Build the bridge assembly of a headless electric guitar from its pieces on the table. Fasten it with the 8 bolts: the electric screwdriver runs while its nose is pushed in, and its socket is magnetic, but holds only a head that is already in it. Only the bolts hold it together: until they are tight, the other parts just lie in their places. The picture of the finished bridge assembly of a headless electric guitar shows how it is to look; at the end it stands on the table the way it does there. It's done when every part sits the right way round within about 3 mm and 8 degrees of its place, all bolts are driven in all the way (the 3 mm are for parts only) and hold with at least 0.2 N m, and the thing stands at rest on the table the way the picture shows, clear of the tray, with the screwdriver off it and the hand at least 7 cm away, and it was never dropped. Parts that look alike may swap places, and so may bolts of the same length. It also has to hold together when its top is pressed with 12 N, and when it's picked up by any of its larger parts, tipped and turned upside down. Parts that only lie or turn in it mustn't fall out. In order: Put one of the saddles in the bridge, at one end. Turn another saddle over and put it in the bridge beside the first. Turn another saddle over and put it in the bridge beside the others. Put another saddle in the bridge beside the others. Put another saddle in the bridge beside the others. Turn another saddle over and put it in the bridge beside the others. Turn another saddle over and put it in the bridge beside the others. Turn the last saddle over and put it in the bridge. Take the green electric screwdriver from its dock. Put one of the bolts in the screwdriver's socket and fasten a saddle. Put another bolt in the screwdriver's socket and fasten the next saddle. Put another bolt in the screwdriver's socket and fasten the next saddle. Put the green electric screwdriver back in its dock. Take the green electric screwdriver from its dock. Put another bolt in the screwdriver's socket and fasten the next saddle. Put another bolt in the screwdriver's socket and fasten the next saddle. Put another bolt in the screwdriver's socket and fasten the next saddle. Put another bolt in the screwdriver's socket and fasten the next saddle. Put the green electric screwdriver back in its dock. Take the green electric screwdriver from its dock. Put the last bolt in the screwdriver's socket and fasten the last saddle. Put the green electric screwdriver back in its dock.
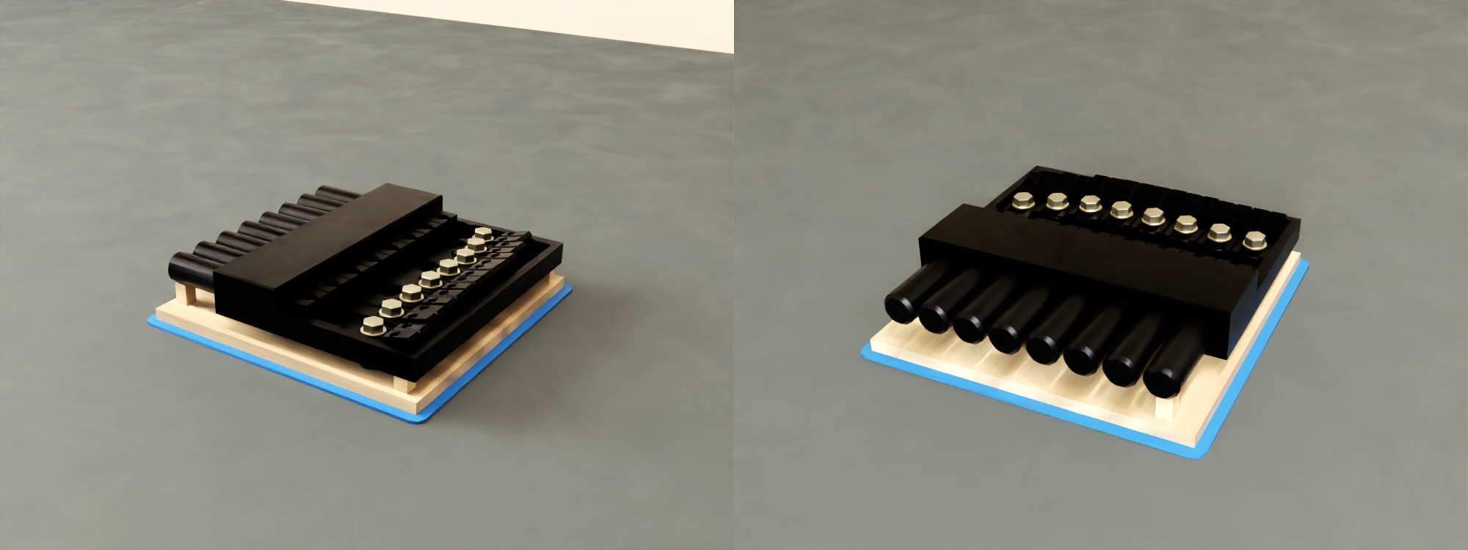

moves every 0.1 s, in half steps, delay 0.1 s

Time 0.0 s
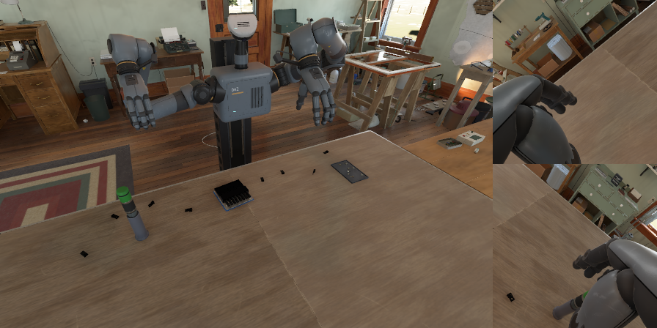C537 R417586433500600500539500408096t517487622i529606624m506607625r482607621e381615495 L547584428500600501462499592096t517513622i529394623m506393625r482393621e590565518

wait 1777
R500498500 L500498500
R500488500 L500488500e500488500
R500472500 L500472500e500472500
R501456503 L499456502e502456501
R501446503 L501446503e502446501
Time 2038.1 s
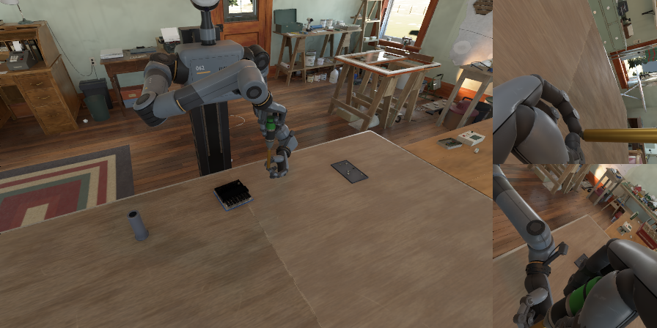C537 R520605442500600502580499560026t517518624i525559625m506562624r486543556e419584439 L519650440417487446458450576000t517461607i524449609m506456568r487458561e520644571

R507500505497534501500
R508502512492534503500i500489496
R502500514489534500500i500489496
R493498512492534494500i500489496
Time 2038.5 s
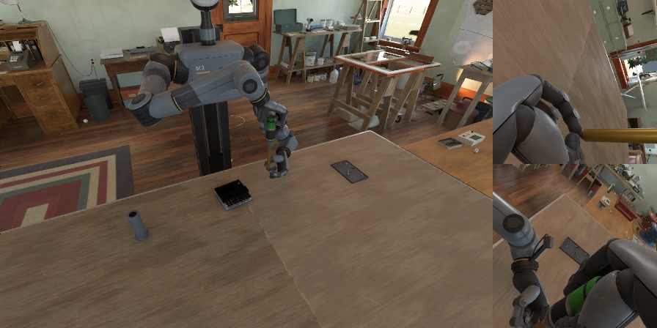C537 R521605443499600498592502539026t517518624i525559625m506562624r486543556e415584438 L519650440417487446458450576000t517461607i524448609m506456568r487458561e520644571

R485498504499532488500
R481498494504532486500
R485500485509532489500
R494500480512534492500
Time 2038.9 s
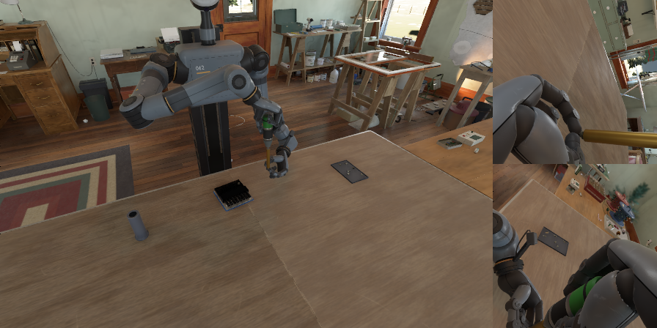C537 R518605443506600498599494515026t517518624i525559625m506562624r486543556e407586439 L518650440417487446458450576000t517461607i524448609m506456568r487458561e520644571

R501500478513534499500
R507498479513532506500
R514500484511532509500
R518500488508532512500
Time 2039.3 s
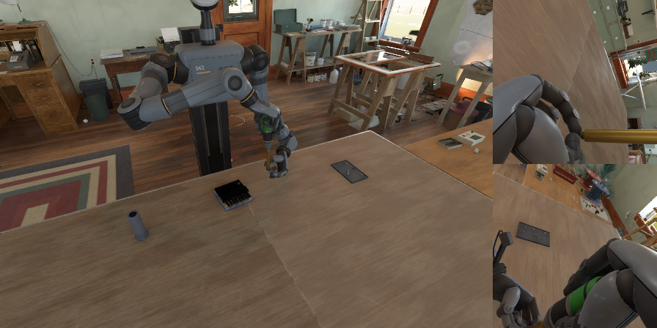C537 R519605439506600506599495489026t517518624i525559625m506562624r486543556e405587439 L518650440417487446458450576000t517461607i524448609m506456568r487458561e520644571

R521500498502534514500
R520500504496534514500
R517498510491532511500
R511498516487532510500
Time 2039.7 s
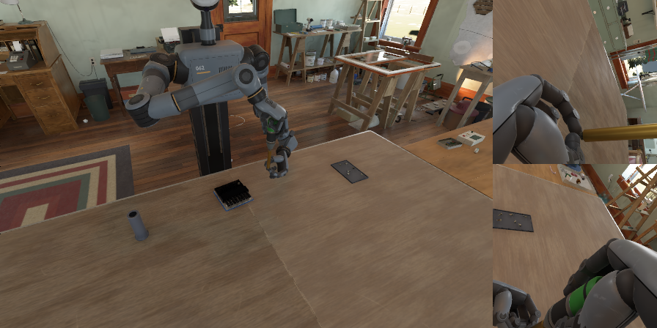C537 R523605438498600507594504465026t517518624i525559625m506562624r486543556e413584438 L519650440417487446458450576000t517461607i524448609m506456568r487458561e520644571

R504498519485522504500
R497498521486508498500
R490498517487500494500
R484498512491500491500
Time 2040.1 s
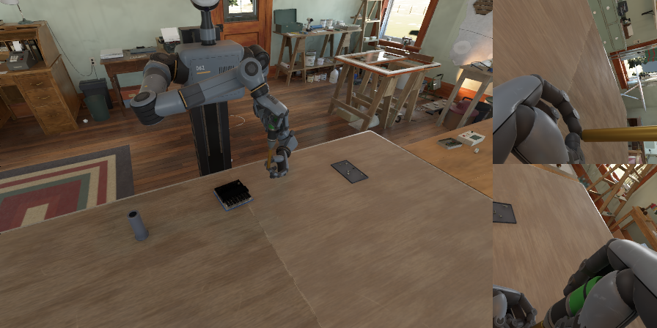C537 R524605441497600497588502453026t517518624i525559625m506562624r486543556e417582438 L519650440417487446458450576000t517461607i524449609m506456568r487458561e520644571

R482498505498500490500
R483498495504498491500
R492498488509498495500
R502500486511500500500
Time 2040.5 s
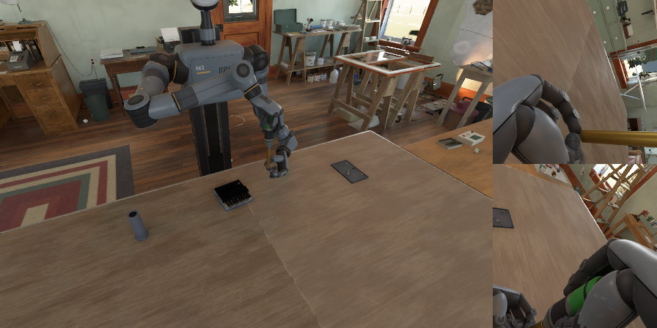C537 R521606441503600497588495453026t517518624i525559625m506562624r486543556e411585438 L518650440417487446458450576000t517461607i524449609m506456568r487458561e520644571

R507498490507500503500
R504498495
hold
hold
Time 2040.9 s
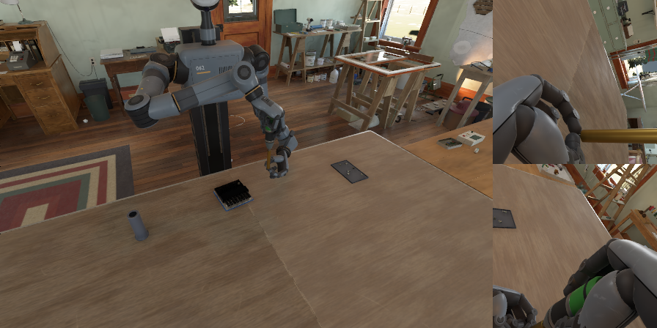C537 R522606440502600501588499453026t517518624i525559625m506562624r486543556e411585439 L519650440417487446458450576000t517461607i524449609m506456568r487458561e520644571

Re524570519
hold
hold
hold
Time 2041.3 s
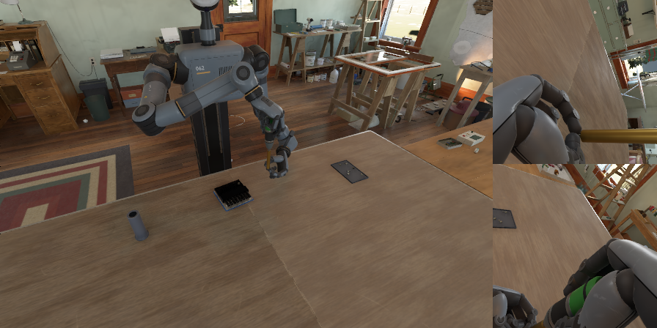C537 R522606440502600501588499453026t517518624i525559625m506562624r486543556e414594441 L519650440417487446458450576000t517461607i524449609m506456568r487458561e520644571

hold
hold
hold
Lm500500499r500500499
Li500504497
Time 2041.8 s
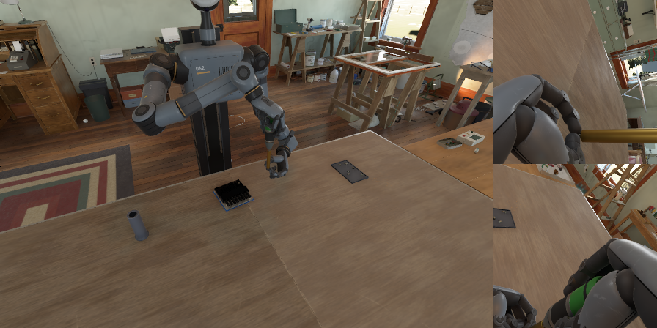C537 R522606440502600501588499453026t517518624i525559625m506562624r486543556e414594441 L519650440417487446458450576000t517461607i524449609m506456568r487458560e520644571

Lt501499500i500503498
L499504502
L500510500i500502498m500500501
L500518500r500500501
L499524502m500500502
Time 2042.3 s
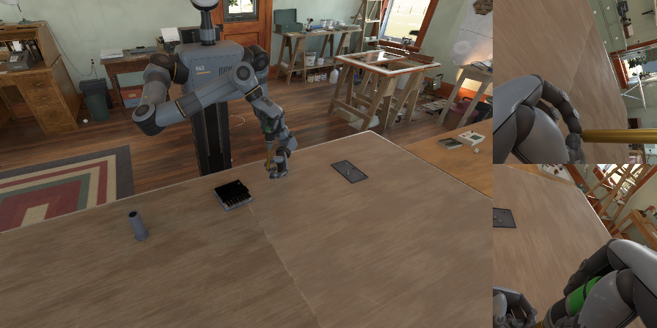C537 R522606440502600501588499453026t517518624i525559625m506562624r486543556e414594441 L519651440417487446458450576000t518461608i524448609m506456567r487458560e520644571

L499518502i500502499r500501502
Lt500499499m500500502
L500500500
Lr500500501
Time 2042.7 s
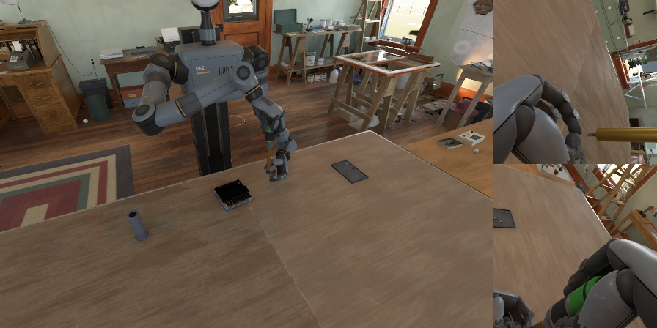C537 R522606440502600501588499453026t517518624i525559625m506562624r486543556e414594441 L519654440417487446458450576000t518461607i524450608m506456570r487459562e520644571

hold
hold
hold
Lm500500501
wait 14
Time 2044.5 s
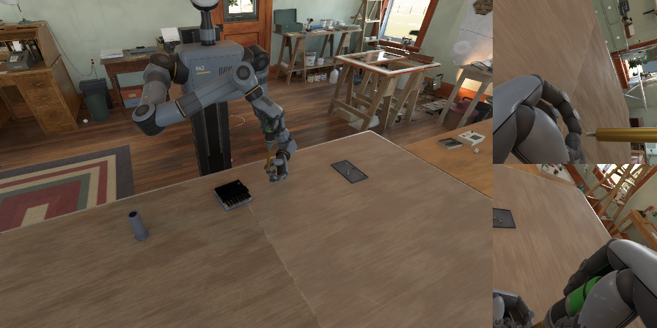C537 R522606440502600501588499453026t517518624i525559625m506562624r486543556e414594441 L519654440417487446458450576000t518461607i524450608m506456571r487459562e520644571

hold
hold
hold
hold
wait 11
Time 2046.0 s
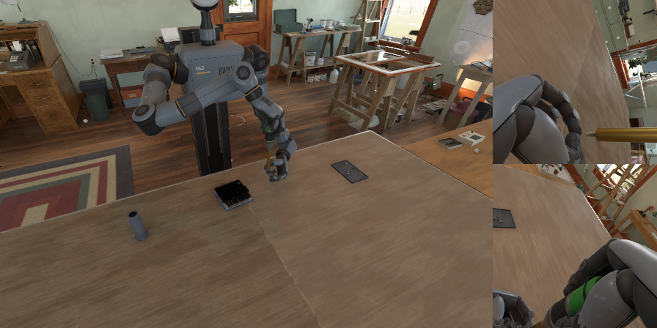C537 R522606440502600501588499453026t517518624i525559625m506562624r486543556e414594441 L519654440417487446458450576000t518461607i524450608m506456571r487459562e520644571

hold
hold
hold
hold
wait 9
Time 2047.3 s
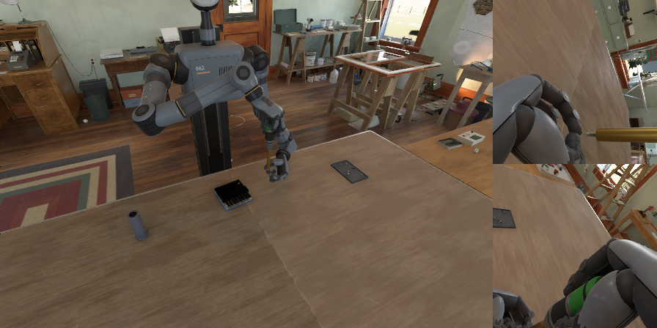C537 R522606440502600501588499453026t517518624i525559625m506562624r486543556e414594441 L519654440417487446458450576000t518461607i524450608m506456571r487459562e520644571

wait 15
Rm500483492
hold
hold
hold
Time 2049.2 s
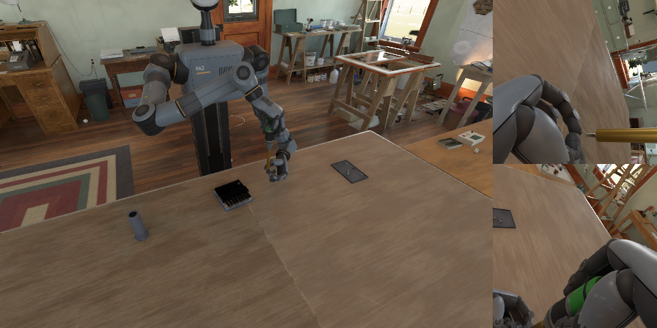C537 R522606440502600501588499453026t517518624i525559625m506562624r486543556e414594441 L519654440417487446458450576000t518461607i524450608m506456571r487459562e520644571

hold
hold
hold
hold
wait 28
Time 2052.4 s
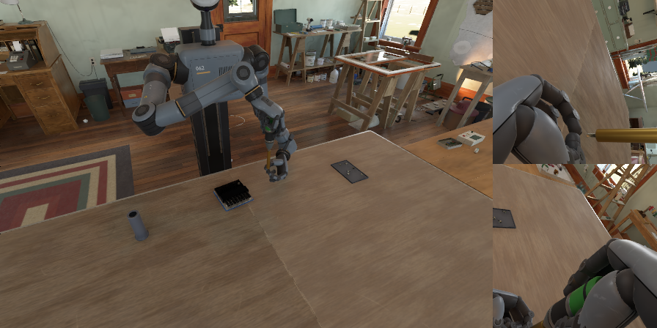C537 R522606440502600501588499453026t517518624i525559625m506562624r486543556e414594441 L519654440417487446458450576000t518461607i524450608m506456571r487459562e520644571

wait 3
Ri500490496m500483491
hold
Rt502529492
hold
hold
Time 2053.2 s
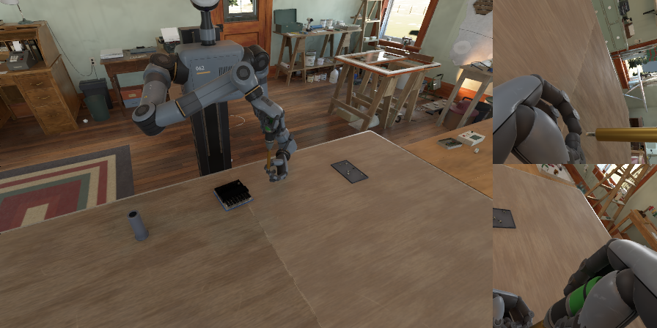C537 R522606440502600501588499453026t517518624i525559625m506562624r486543556e414594441 L519654440417487446458450576000t518461607i524450608m506456571r487459562e520644571

hold
hold
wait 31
Rt501529492
hold
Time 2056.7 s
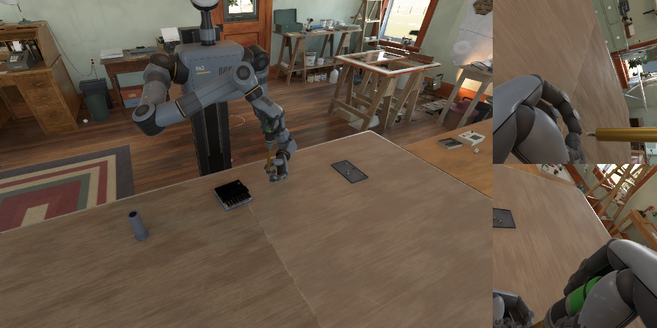C537 R522606440502600501588499453026t517518624i525559625m506562624r486543556e414594441 L519654440417487446458450576000t518461607i524450608m506456571r487459562e520644571

hold
Ri500490497
Ri500490497
Rt502529492i500490497
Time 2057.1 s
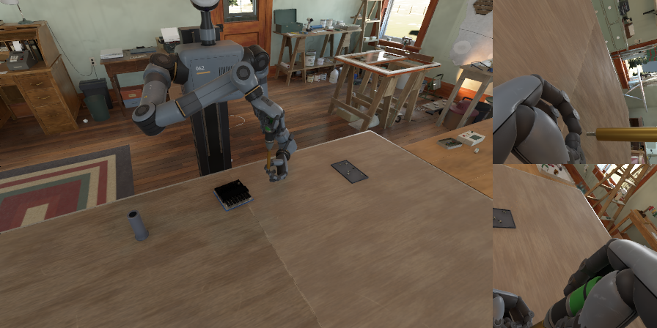C537 R522606440502600501588499453026t516518624i525560625m506562624r486543556e414594441 L519654440417487446458450576000t518461607i524450608m506456571r487459562e520644571

Rm500482491
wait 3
L501500503i500500501r500500501
L508502506t500502500i501496501m500500502r500500502
L517504512t500506501i501492501m500500503r500501503
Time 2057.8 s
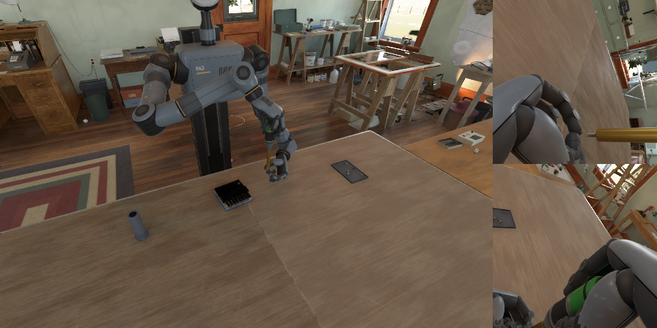C537 R522606440502600501588499453026t516518624i525559625m506562624r486543556e414594441 L519654440417487446458450576000t518461607i524450608m506456571r487459563e520644571

L527506518t500508500i501490500m500500504r500501503
R495500502500498500500t503529492 L540506524t500506500
R481506504500490500500 L549510533
R464516508500482500500 L553512532501500498500r500500501
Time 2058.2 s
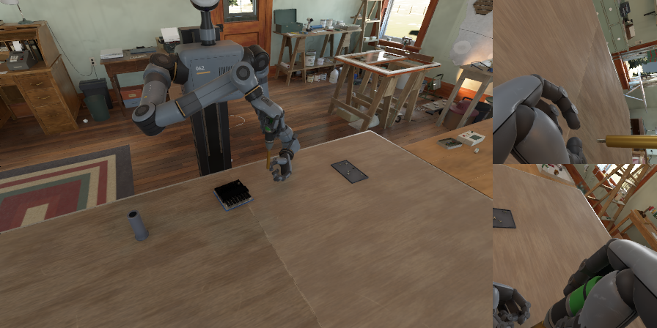C537 R521606440502600501589499454026t516518624i525559625m506562624r486543556e414594441 L524656444417487446458450576003t518467607i525440609m506456575r487460566e522643573

R449526512500474500500 L545508522504504491500
R439530514500470500500 L542504514510506483500
R437532514500468500500i500489496 L551504514515508476500
R439532514502466501500i500489496 L560506518517512472500
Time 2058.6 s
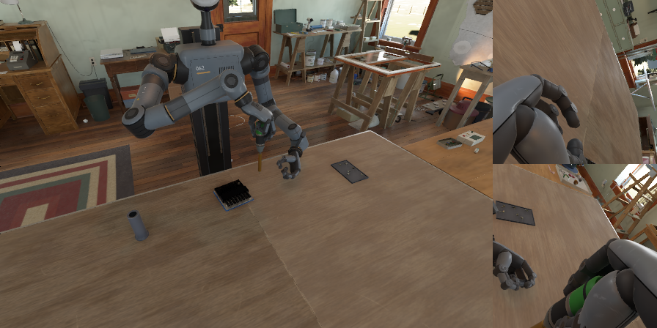C537 R511611442502600501595498470026t517518624i525560625m506562624r486543556e402598443 L535658449415495447457450575005t517469607i525439609m506456575r487460567e529641576

R442532513502466501500i500489496 L566506518517512471500
R442532512500468500500 L567504517516512470500
R440532513500468500500 L565506516516512470500
R441530511501468503500 L564506513516512468500
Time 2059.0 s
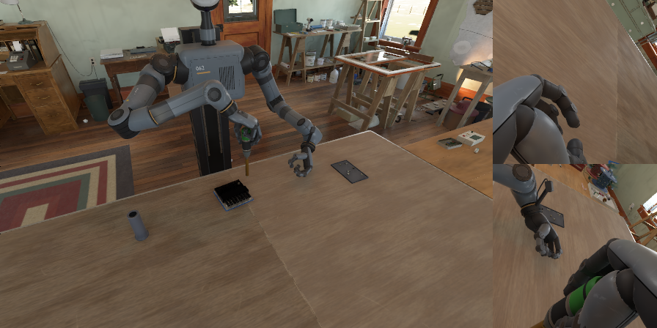C537 R499619445502600501600498494026t517518624i525559625m506562624r486543556e387600448 L548660452412519455452451573005t517469607i525439609m506456575r487460567e541637576

R455522508501474503500 L564504513515512467500
R471518507502484501500 L564502513512510468500
R488520503500492500500 L562506514512510468500
R496520500 L559508515512512468500
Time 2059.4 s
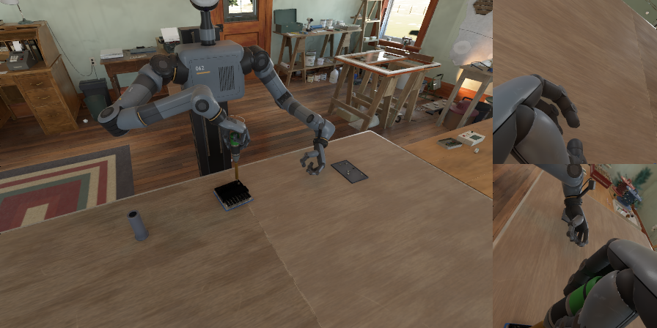C537 R488624447502600502599498513026t517518624i525559625m506562624r486543556e378600452 L561662455417544466447455572005t517469607i525439609m506456575r487460567e552631573

R498516499t502529492 L561506516513512466500
R498510499 L561506516512512468500
L561506516510510467500
L563506517508510466500
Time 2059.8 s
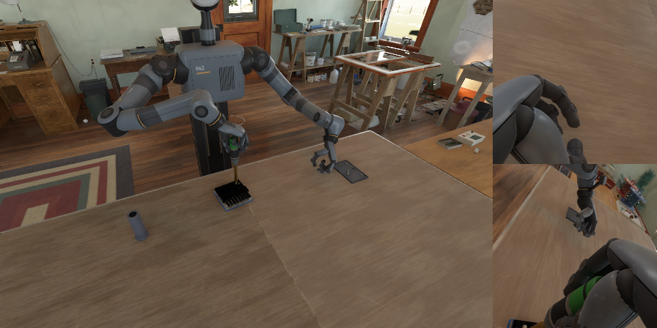C537 R488628447501600502599498514026t517518624i525559625m506562624r486543556e377601453 L574664459427565478444462573005t517469607i525439609m506456575r487460567e560626572

L561508516508512466500
L561508516508512466500
L559508515509510465500
L556510516507510464500
